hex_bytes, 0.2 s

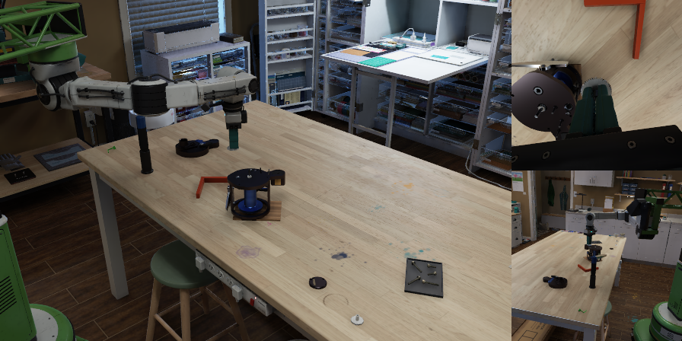R -89 697 1617, -1 100 0, -10 0 99, 7. Base. Camera 896, -1 44 90, 100 2 0

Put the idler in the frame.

6E361A7E380E7F78DCF49800800800
